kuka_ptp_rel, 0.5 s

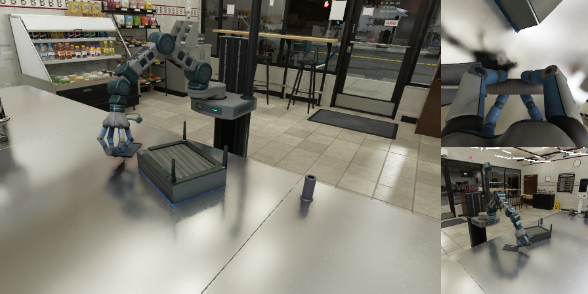R joints -4 14 49 84 -15 30 14, 755 -6 822, 30 17 -94, 93 -28 25, 43, tips 0 -32 155, 31 0 156, 0 31 156, -30 0 155. Torso joints 579. Base. Camera 1423 970 1358, -76 -50 -41, -57 82 5

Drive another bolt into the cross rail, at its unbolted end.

PTP_REL {A1 -0.26, A2 0.13, A3 -1.96, A4 4.11, A5 0.29, A6 -1.32, A7 -3.07}
GRIP(28.9)
